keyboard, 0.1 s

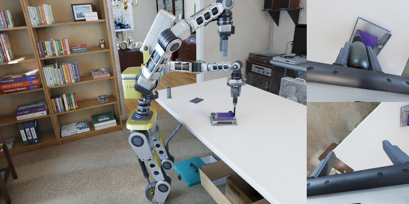R 312 212 1115, 0 100 1, 16 0 99, 110. L 527 605 1546, 0 100 0, -100 0 -5, 36. Base. Camera 1580, -3 37 93, 100 8 0

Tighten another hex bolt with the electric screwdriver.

L> x16
